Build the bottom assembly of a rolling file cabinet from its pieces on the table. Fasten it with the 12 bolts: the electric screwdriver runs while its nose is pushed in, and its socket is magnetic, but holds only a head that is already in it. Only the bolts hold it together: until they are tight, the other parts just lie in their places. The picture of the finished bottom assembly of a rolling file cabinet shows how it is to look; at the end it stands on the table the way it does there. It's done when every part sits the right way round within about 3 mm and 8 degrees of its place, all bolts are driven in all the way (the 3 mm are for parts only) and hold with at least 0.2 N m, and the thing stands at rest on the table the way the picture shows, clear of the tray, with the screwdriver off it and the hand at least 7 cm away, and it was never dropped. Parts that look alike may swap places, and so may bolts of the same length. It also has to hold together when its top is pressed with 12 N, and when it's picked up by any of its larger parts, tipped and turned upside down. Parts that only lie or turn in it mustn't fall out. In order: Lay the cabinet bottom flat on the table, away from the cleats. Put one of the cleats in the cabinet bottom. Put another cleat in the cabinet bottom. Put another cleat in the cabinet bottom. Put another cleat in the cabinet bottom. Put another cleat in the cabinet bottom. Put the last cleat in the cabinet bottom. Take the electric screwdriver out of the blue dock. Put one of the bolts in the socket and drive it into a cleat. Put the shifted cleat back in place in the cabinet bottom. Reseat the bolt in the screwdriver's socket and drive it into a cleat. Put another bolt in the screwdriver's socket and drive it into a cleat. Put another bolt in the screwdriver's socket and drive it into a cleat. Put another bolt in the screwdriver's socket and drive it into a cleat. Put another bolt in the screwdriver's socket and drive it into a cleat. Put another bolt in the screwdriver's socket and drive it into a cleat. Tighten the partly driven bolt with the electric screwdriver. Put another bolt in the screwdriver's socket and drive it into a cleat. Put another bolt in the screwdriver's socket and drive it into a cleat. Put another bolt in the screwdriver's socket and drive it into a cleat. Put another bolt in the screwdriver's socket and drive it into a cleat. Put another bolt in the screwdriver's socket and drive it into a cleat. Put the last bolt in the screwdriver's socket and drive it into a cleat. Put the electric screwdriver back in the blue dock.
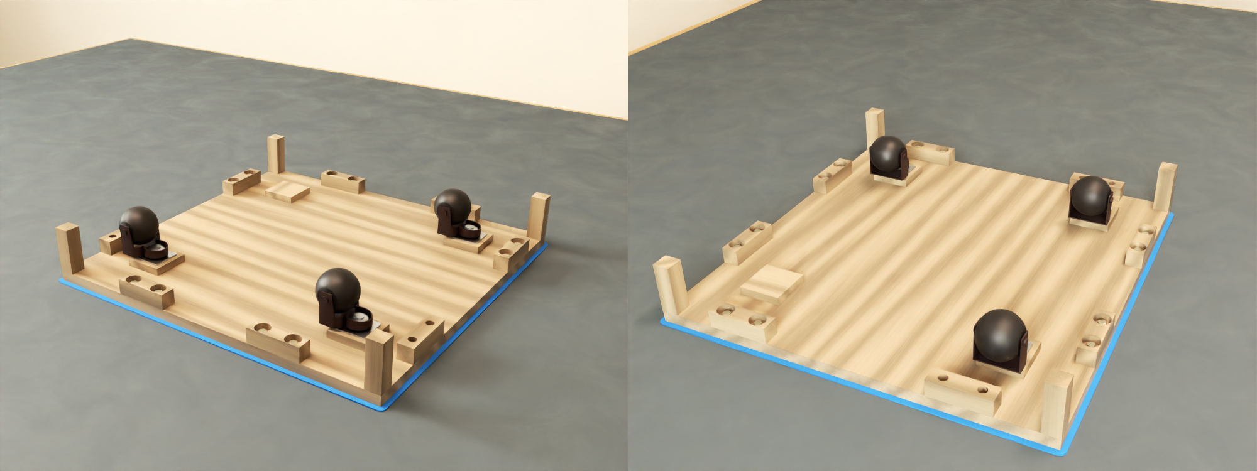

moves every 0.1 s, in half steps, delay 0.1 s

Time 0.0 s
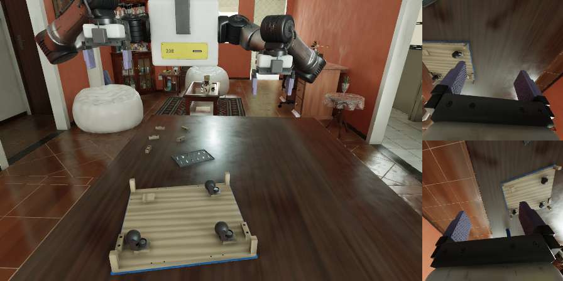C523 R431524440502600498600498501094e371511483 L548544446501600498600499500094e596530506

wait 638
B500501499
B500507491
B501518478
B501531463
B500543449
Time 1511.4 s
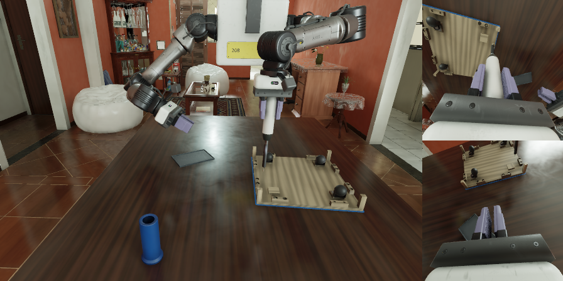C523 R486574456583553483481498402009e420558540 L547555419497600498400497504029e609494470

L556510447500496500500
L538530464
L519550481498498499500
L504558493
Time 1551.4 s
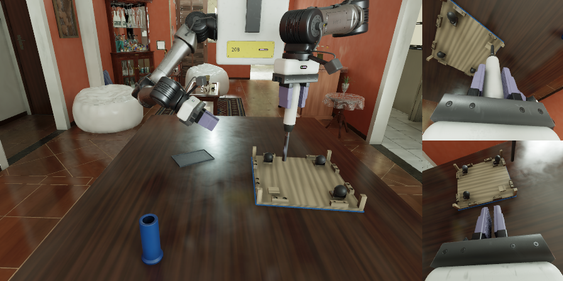C523 R507564437583553482480498402009e435559518 L555543410498600498406498467029e609489470

B500480456
B500473442
B501468433
B503467431
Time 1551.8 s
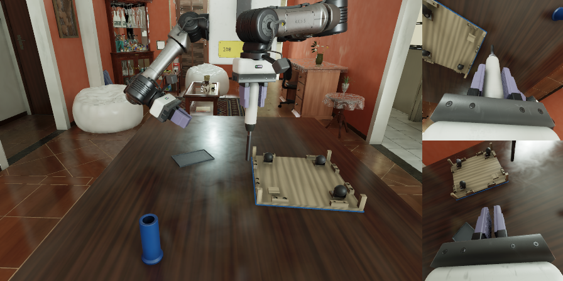C523 R480564444580553472468498405009e423559531 L524543410498600498402498479029e590489463

B504469434
B505473442
B505480454
B504488471
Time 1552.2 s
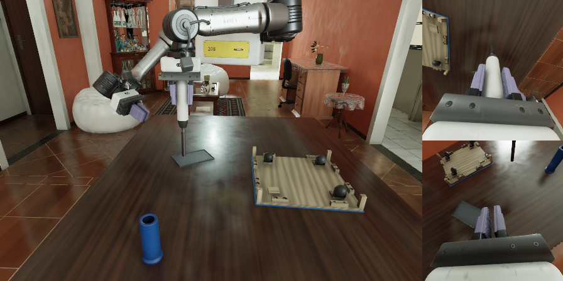C523 R445564457574553458451498413009e404558553 L482543416498600498400498497029e556489456

R506500496
hold
hold
hold
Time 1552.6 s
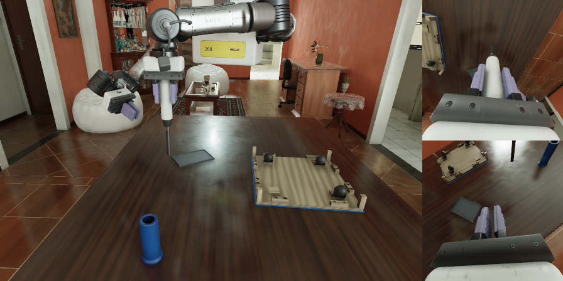C523 R440564459572553455448498414009e400559559 L476543417498600498400498501029e546489455

hold
hold
hold
hold
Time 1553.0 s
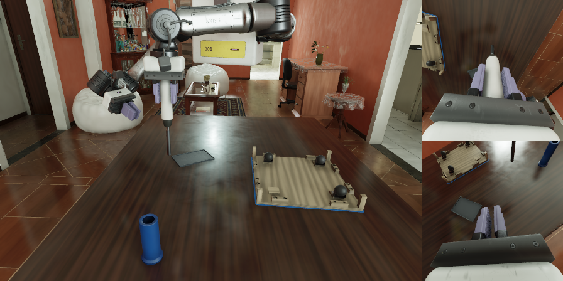C523 R439564459572553455448498414009e400558559 L475543417498600498400498501029e547489455

hold
hold
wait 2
L503498499
L508498496 B500499498
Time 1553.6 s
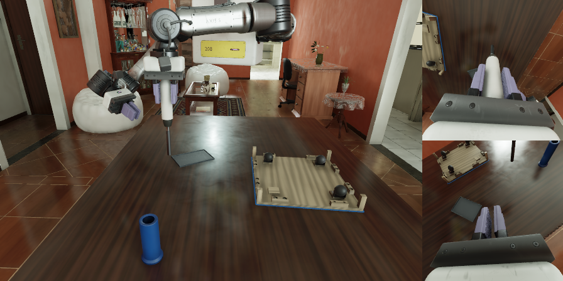C523 R439564459572553455448498414009e400558559 L475543417498600498400498501029e547489455

L512498496500498500500 B500499496
L514498496 B500498494
L518498496500496500500 B501498493
L523498495 B501497492
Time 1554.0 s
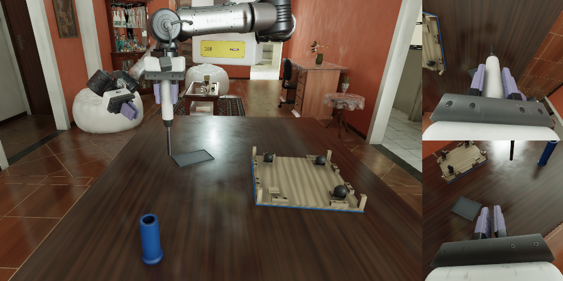C523 R438564460572553455447498415009e399559561 L476543417498600498400498501029e547489454

L529498491500496500500 B501497491
L532498494500496500500 B501497489
L537498492500494500500 B502496488
L539498490500494500500 B502495486
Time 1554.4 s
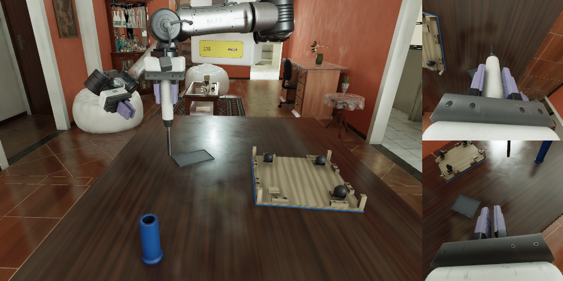C523 R434564462571553453445498416009e398558564 L476544417498600498400498500029e548489452

L544498490500494500500 B502495485
L547498493500494500500e545492492 B502495484
L552498490500494500500 B502495483
L555498487500492500500 B502494482
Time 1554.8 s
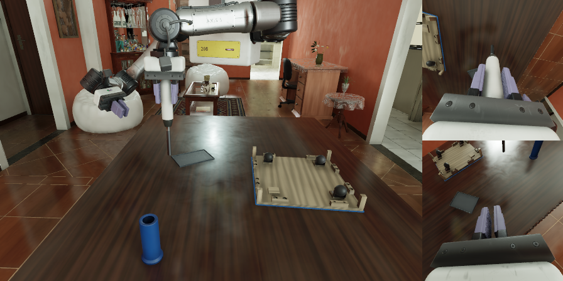C523 R427564466569553450442498419009e395559569 L476544417497600498400497500029e550488449

L557496488500492500500 B502494480
L559498489500492500500 B503493479
L563498490500492500500e557492494 B504493478
Re504492501 L566498487500490500500 B504493478
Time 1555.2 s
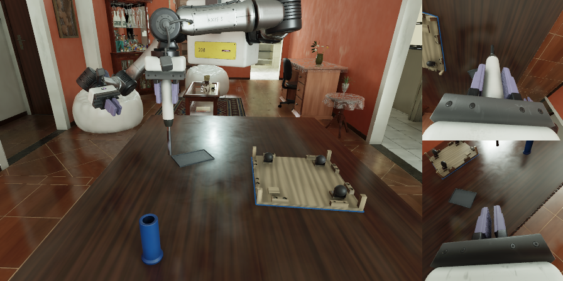C523 R418564471566553446437498422009e392559576 L476543417497600498400497501029e551488445

L568498487500490500500 B503493477
L570500488501490498500 B503493477
L573502491503490499500 B504492476
L574496487500490500500 B505492475
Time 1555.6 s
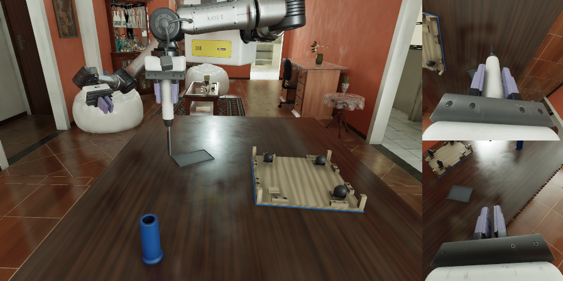C523 R409564478562553442432498426009e390558584 L476544417498600498400498500029e552486442

L572496487500490500500 B505492475
L574498487500490500500 B505492474
L577500491500490500500 B505492474
L580498489500490500500 B505493474
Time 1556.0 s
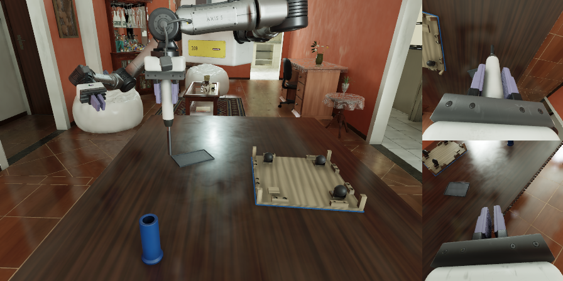C523 R398564486558553438427498431009e387558593 L476543417498600498400498500029e553487439

L578498489500490500500e570496507 B505493474
L578498489500490500500 B506492474
L577500491500490500500 B506492474
L575498492501488498500 B506493474
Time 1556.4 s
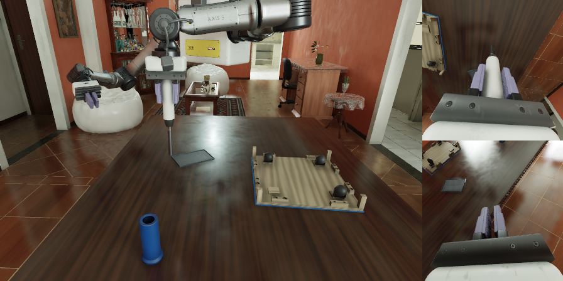C523 R388564494553553433422498437009e385558602 L476543417497600498400497500029e554486436

L575496492501488498500 B506493474
L575498490500490500500 B506493474
L575498492500490500500 B506493475
L572498493500490500500 B506493475
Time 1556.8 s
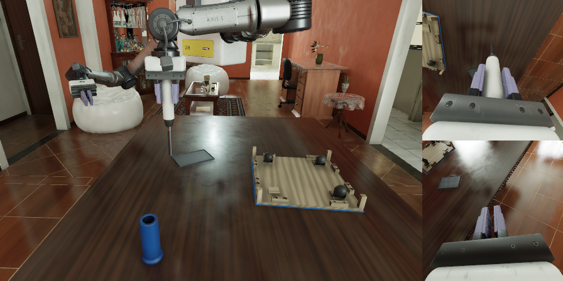C523 R378564503548553430418498443009e383558611 L476543417498600498400498500029e554488435

L570498492500490500500 B506494476
L568498492500492500500 B506494477
L566498493500492500500 B505494478
L563498494500490500500 B505495478
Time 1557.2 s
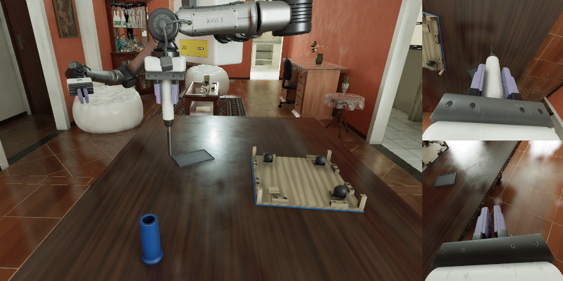C523 R370564512543553427414498449009e383558619 L476543417498600498400498500029e555489434

L560500497502490501500 B506496479
L560498493500492500500 B506495480
L555498494500494500500 B505495481
L551500499501494498500 B505496482
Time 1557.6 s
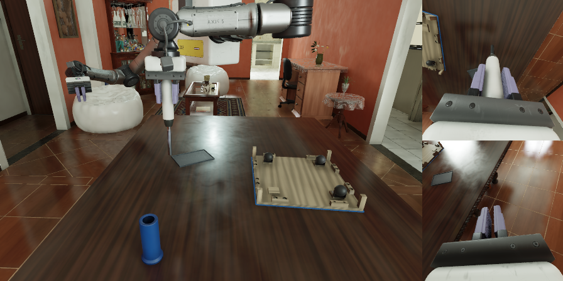C523 R363564520538553424411498454009e382558626 L476543416497600498400497500029e555491435

L549500498501494498500 B504497483
L547496493500494500500 B504497485
L542498495500494500500 B504497486
L537498498500494500500 B504497487
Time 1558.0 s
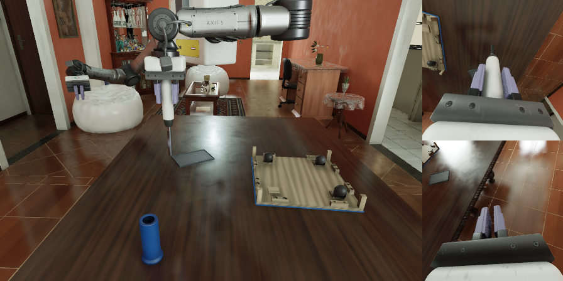C523 R358564526534553422409498459009e383558632 L476543416498600498400498500029e555492435

L530498498500494500500 B503497488
L528498497 B503498490
L526500498500496500500 B503498491
L522498497 B502499493
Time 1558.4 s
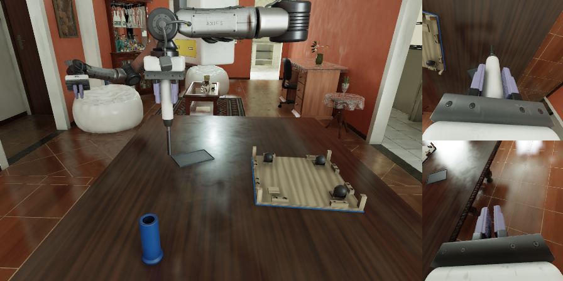C523 R355564531532553421408498462009e383558636 L476543417498600498400498500029e554493436

L517498500500498500500 B501499494
L513498498 B501499496
L509498499 B501499497
hold
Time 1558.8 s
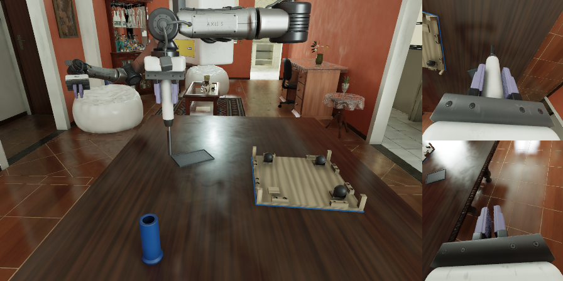C523 R354564534530553421407498463009e383558638 L476543417498600498400498500029e554494436

L501498498
hold
L502498501500498500500
L500498500
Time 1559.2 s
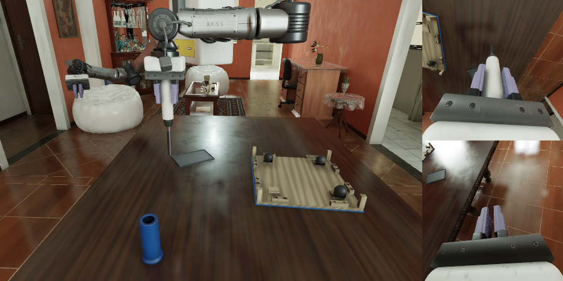C523 R353564534530553421407498463009e383558638 L476543417498600498400498501029e554494436

hold
hold
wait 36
L499498491500498500500
L499498472500492500500
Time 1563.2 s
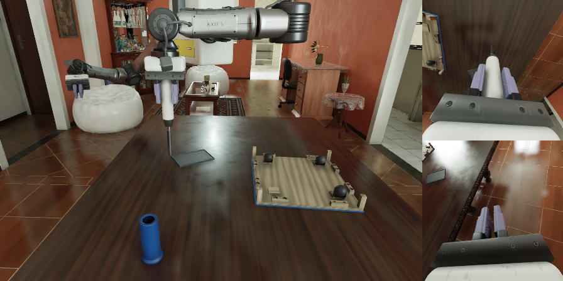C523 R353564534530553421407498463009e383558638 L476543417498600498400498500029e554494436

L497500446500486500500
L496500425500482500500
L496500412500478500500
L498500406500476500500
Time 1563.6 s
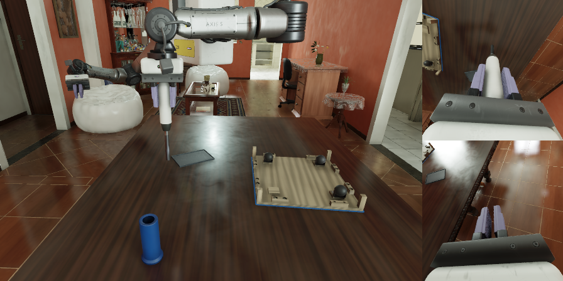C523 R353564534530553421407498464009e383558638 L475544407498600499400498491029e551494435

L497500406498476499500
L495502403498476499500
L495504405498476499500
L496504408500476500500
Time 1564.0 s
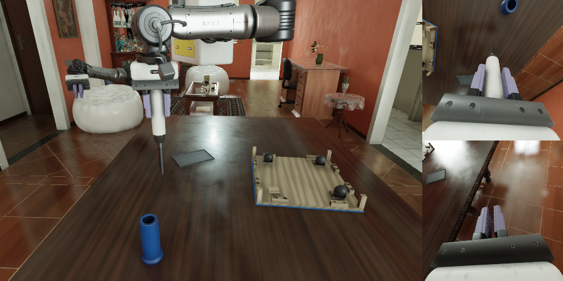C523 R353564534530553421407498464009e383558638 L474544388498600499403498474029e542493431

L495502410497478501500e434492484
L493498411497478501500
L493496417498478499500
L494498432500482500500
